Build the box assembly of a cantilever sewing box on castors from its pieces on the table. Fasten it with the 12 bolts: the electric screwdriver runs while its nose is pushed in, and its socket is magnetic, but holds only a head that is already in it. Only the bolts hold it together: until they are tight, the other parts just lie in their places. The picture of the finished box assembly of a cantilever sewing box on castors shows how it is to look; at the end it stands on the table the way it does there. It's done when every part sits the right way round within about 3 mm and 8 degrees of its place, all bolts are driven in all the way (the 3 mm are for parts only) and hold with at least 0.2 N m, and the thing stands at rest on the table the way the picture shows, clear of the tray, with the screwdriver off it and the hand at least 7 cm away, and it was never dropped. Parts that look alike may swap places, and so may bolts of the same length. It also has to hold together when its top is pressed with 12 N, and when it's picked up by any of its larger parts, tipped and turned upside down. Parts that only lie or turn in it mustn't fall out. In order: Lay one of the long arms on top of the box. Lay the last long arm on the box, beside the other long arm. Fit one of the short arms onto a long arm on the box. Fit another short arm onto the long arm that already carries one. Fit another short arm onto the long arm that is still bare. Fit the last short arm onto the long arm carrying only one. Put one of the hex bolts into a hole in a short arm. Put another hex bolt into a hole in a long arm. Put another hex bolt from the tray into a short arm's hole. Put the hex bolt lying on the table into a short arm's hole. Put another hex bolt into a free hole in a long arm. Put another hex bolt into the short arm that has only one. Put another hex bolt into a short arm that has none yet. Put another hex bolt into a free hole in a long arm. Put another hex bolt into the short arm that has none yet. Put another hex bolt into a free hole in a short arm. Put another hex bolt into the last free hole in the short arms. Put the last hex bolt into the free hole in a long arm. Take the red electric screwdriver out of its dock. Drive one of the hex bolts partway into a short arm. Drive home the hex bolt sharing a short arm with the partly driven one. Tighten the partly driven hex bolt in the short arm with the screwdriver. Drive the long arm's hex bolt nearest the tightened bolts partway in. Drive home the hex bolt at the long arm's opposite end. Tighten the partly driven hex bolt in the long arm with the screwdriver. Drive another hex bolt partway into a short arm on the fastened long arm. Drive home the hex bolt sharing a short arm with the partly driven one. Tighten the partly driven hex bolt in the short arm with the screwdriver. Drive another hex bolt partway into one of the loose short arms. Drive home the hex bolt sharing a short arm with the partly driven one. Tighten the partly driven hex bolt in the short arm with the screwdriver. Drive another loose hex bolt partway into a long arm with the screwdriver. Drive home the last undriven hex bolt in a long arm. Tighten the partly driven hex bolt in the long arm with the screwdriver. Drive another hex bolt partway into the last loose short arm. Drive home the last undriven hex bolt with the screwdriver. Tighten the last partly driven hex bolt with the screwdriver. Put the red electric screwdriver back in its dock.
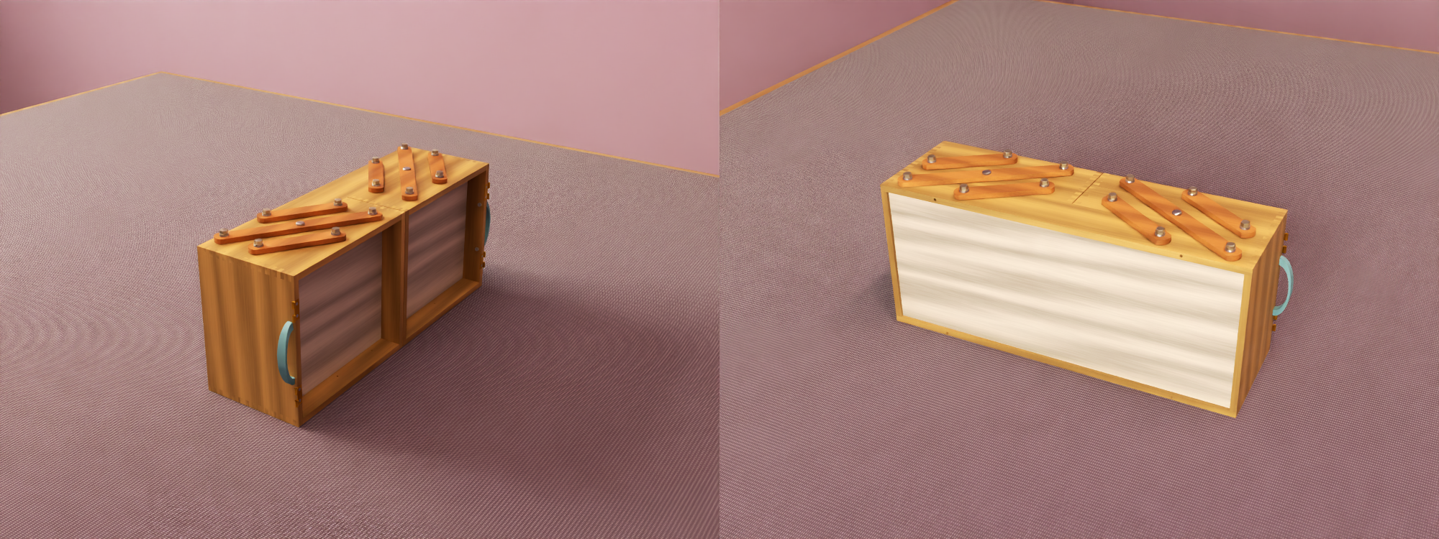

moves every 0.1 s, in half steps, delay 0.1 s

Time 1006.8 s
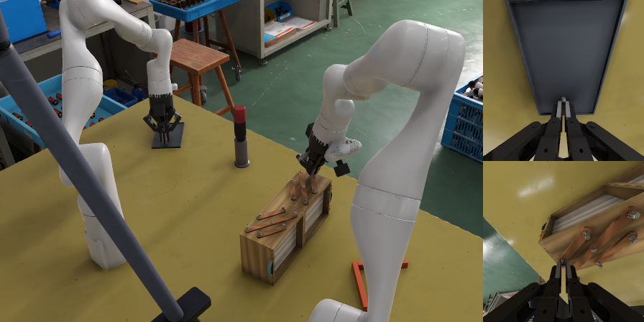C537 R537696508485594531412502453006e560578418 L425729597498596473600501499003e396606562

R500500500499500502500
R500500500
hold
hold
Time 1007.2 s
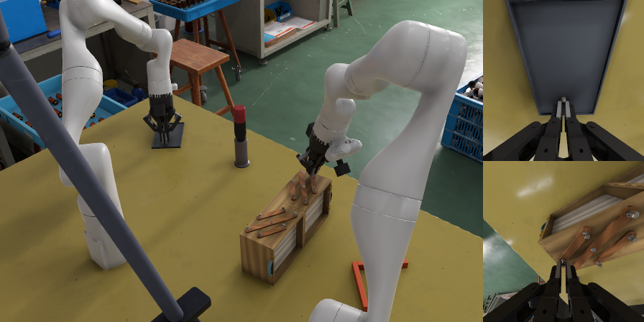C537 R538696508485594531412501453006e561579418 L425729597498596473600501499003e396606562

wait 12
R500500500499500502500
R500500500496500502500
hold
hold
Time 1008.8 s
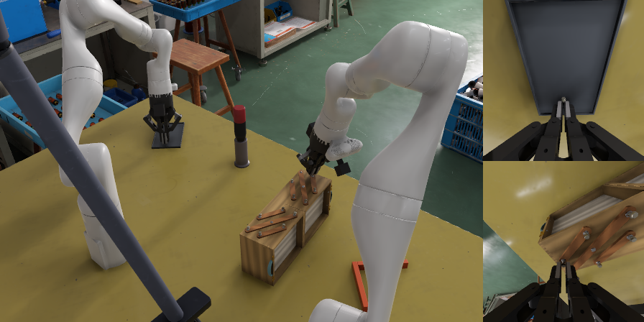C537 R538696508484594530411499453006e561579418 L425729597498596473600501499003e396606562

hold
hold
hold
hold
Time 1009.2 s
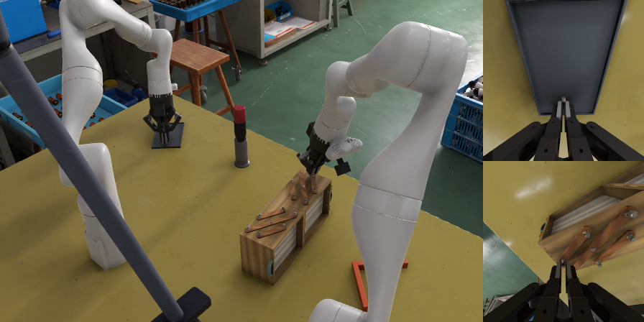C537 R538696508484594529412499453006e561579419 L425729597498596473600501499003e396606562

hold
hold
hold
hold
